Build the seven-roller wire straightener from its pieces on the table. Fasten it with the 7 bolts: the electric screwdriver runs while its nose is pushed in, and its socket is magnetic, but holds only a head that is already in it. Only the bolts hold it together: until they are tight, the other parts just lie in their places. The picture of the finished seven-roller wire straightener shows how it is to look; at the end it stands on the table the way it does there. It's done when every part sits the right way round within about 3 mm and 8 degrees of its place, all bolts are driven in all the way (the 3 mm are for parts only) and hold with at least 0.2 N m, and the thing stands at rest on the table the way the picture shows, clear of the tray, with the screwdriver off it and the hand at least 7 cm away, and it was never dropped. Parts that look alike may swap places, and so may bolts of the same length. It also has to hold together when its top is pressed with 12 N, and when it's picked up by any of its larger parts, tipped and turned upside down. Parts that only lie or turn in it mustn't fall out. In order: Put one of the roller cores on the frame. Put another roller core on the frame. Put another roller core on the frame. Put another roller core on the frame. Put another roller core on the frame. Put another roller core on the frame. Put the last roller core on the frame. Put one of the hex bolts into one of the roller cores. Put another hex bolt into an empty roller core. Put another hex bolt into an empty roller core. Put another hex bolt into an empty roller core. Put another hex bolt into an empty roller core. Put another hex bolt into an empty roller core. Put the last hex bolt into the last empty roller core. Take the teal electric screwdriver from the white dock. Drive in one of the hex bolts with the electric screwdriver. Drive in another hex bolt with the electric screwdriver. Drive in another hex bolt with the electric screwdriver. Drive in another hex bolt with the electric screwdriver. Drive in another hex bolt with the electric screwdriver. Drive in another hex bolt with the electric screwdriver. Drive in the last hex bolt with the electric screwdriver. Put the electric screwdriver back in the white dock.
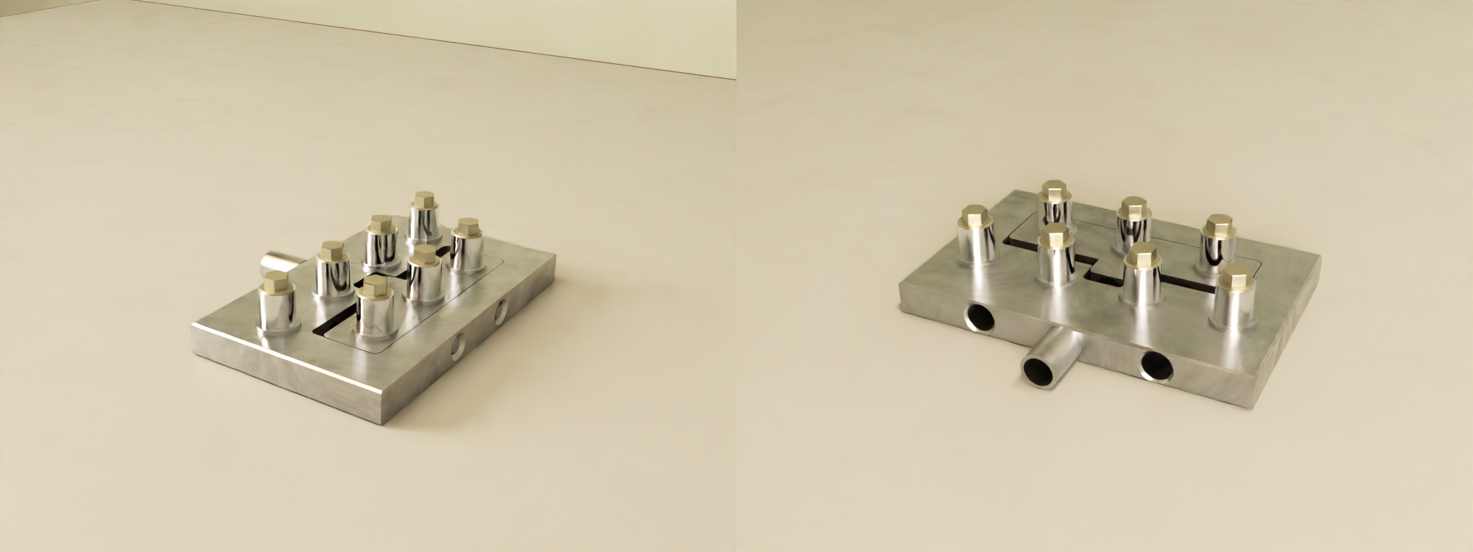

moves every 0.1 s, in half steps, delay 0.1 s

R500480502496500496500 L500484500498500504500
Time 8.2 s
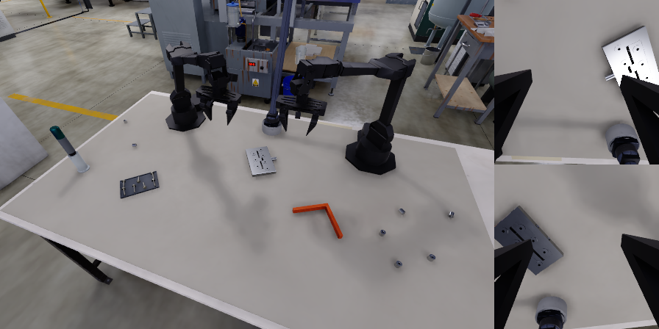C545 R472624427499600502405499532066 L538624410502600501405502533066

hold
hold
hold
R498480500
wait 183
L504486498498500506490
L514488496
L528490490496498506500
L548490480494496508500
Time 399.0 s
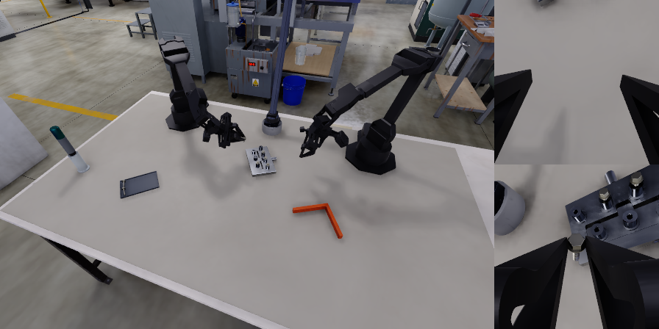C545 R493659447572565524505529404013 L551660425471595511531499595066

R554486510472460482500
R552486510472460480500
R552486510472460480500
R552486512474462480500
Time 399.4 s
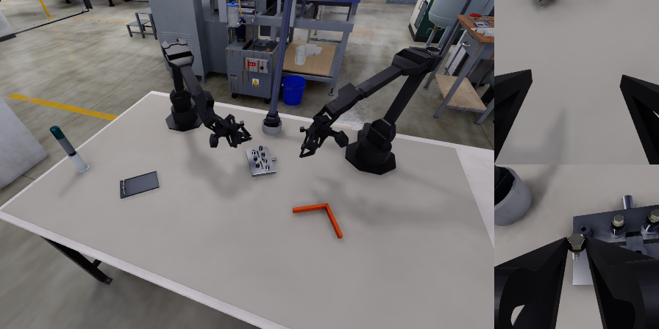C545 R499660449572563530528515405013 L551660425471595511531499595066

R552486512474462480500
R550486512474464480500
R548490510476468480500
R544498508478472482500
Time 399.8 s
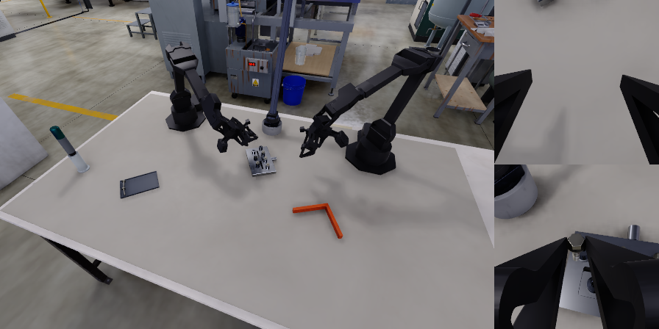C545 R506661451570561537547499412013 L551660425471595511531499595066

R536506506484480486500
R524512506490486490500
R514514504
R510508500
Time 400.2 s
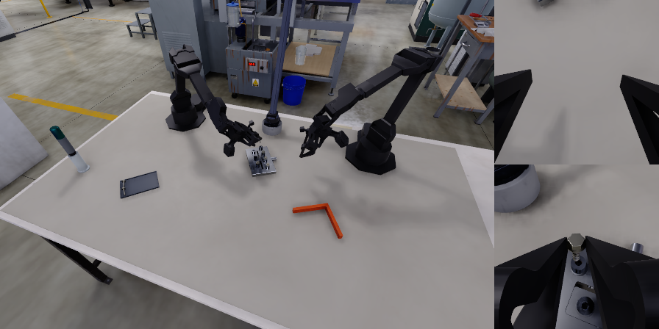C545 R510665453569560541556491418013 L551660425471595511531499595066

R508504500
hold
hold
hold
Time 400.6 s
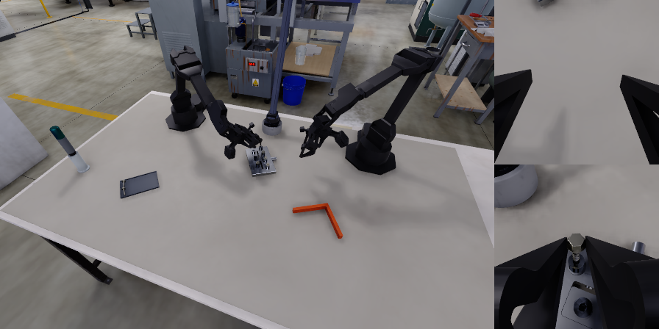C545 R510667452569560540557490418013 L551660425471595511531499595066

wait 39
R506488500498498496500
R506488498496496494500
R506488496494496492500
R506490494492494490500
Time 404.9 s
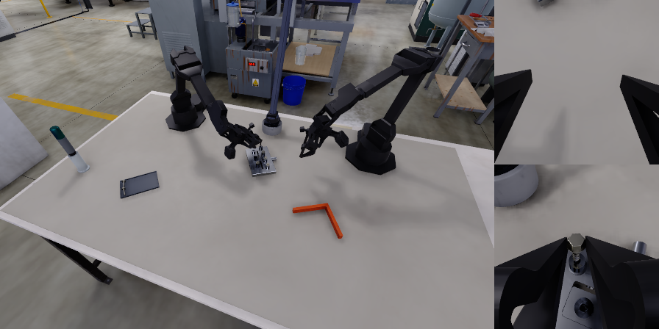C545 R510667453569560541557489419013 L551660425471595511531499595066

R508490494
R506492494494496494500
R506492494
R506492494498500496500
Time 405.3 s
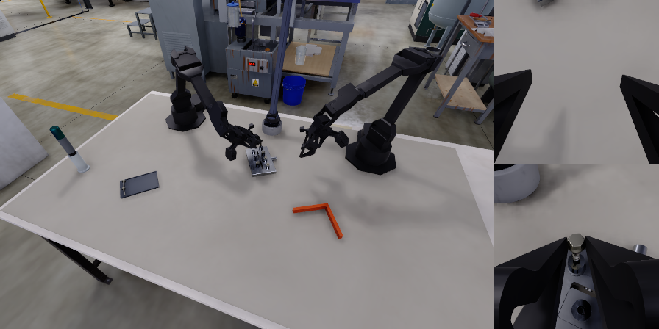C545 R510668453569559541559486421013 L551660425471595511531499595066

R504492494
R504492494
R504492494498500498500
R504492494
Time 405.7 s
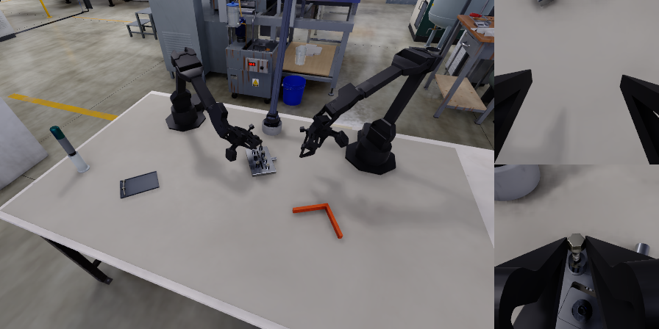C545 R510669453569559542560486421013 L551660425471595511531499595066

R504492494
R504494496
R504494496500500498500
hold
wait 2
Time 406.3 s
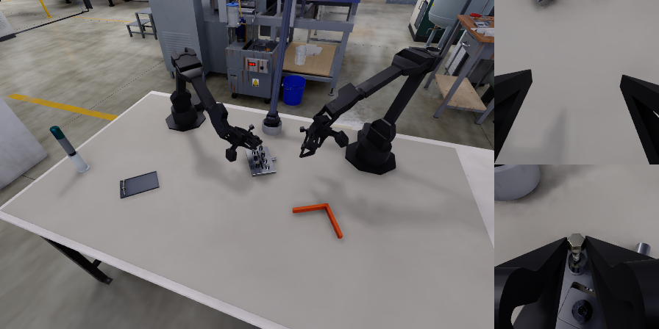C545 R510669453569559542559487421013 L551660425471595511531499595066

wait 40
R504488494496500498500
R504472494494500496500
R504462492492500494500
R506458492
R504462494490498492500
R502474494488494492500
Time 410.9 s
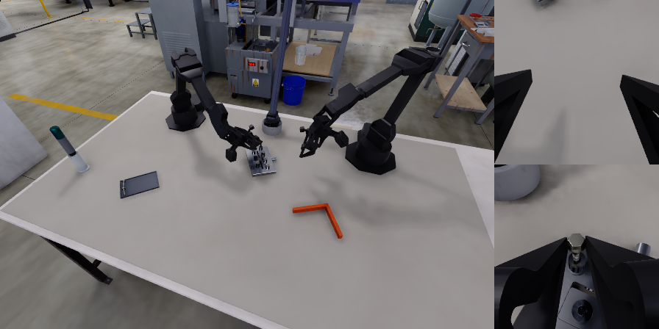C545 R510669453569559542560487421013 L551660425471595511531499595066

R500484494488492492500
hold
R502486494
R502488494
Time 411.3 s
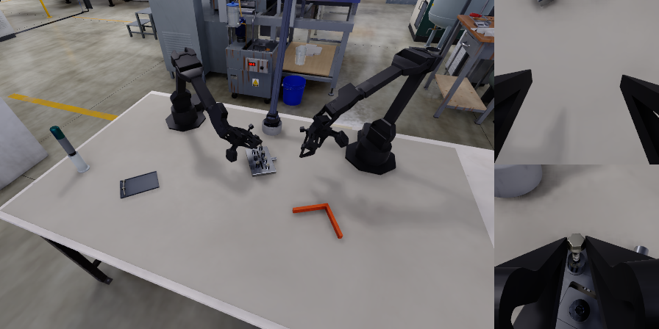C545 R510669453569559542562483423013 L551660425471595511531499595066

R504488494
R504490494498502498500
R504492494
hold
R504494496500500498500
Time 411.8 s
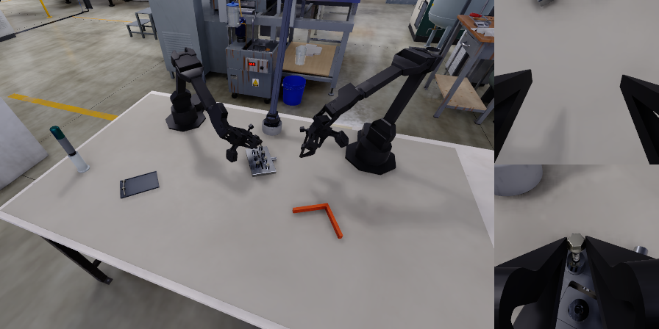C545 R510669453569559542562482424013 L551660425471595511531499595066

hold
R504492496500500498500
hold
hold
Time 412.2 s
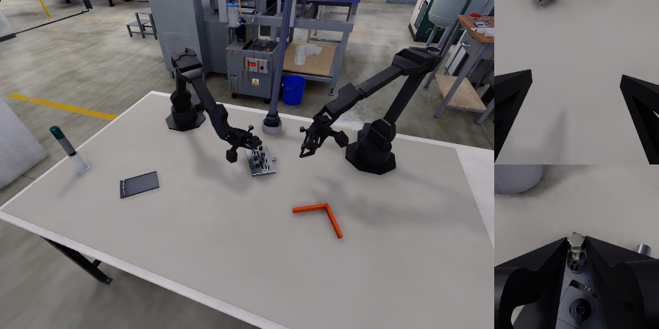C545 R510670453569559543562483424013 L551660425471595511531499595066

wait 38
R506488492500504498500
R508490490502508500500
R510494488504510500500
R510494488506512500500
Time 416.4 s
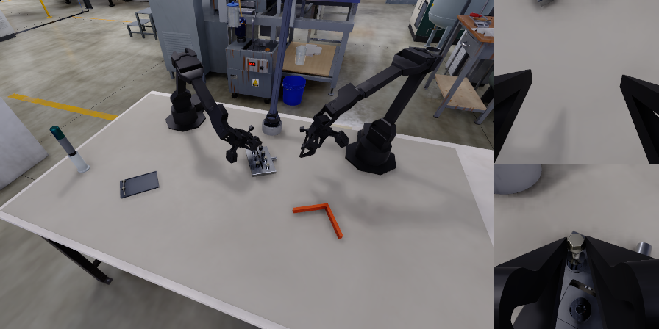C545 R510671453569559542561484422013 L551660425471595511531499595066

R510494490
R508494492
R506496494500502498500
R504496494
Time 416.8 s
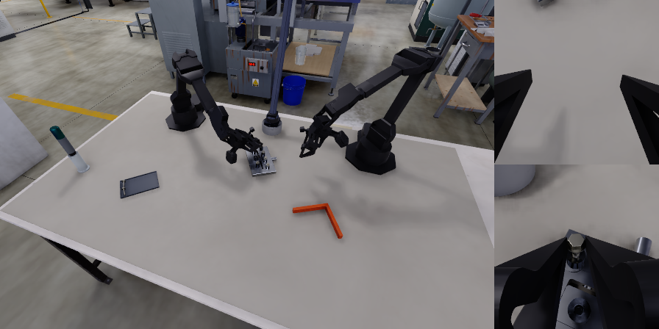C545 R511672452570559541558487420013 L551660425471595511531499595066

R504498496500500498500
R504496496500500498500
R504494496
R504490496498500498514
